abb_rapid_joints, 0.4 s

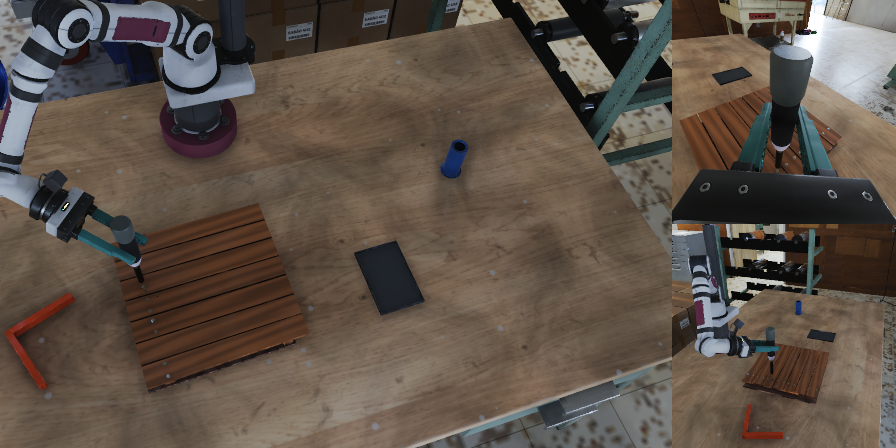R joints 56 46 95 34 103 5, 392 -184 200, 61 73 -31, 77 -64 0, 29. Camera 1003 -117 1210, -47 24 -85, 32 94 8
MoveAbsJ [55.9,46.3,95.3,34.0,102.9,4.9], vmax, fine, tool0;
g_MoveTo 29.0;

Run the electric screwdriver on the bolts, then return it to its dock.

MoveAbsJ [56.6,46.2,100.8,41.1,96.9,3.5], vmax, fine, tool0;
g_MoveTo 0.4;
